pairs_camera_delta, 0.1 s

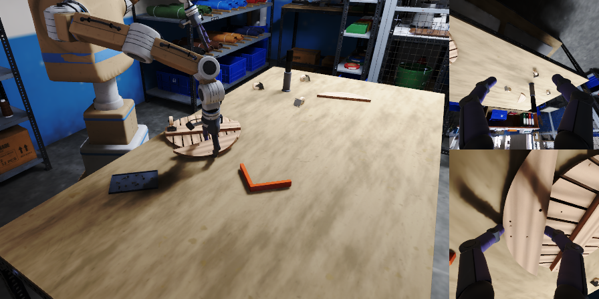R -51 -12 1142, -4 70 72, -39 -67 63, 65, tips 0 -41 146, 0 40 146. L -86 -522 1549, 42 78 46, 3 -52 86, 99, tips 0 58 146, 0 -58 147. Base. Camera 606, 0 -86 -51

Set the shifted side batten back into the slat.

R: position x=-1 y=-10 z=-4 rotation rx=-1.0 ry=+0.4 rz=+0.3 grip=-15 thumb thumb_x=+0 thumb_y=+27 thumb_z=-6 index index_x=+0 index_y=-38 index_z=-11 | L: position x=+0 y=+0 z=+0 grip=+1 thumb thumb_x=+0 thumb_y=+0 thumb_z=+0 index index_x=+0 index_y=+0 index_z=+0 | base forward=+0 left=+0 turn_left=+0.0
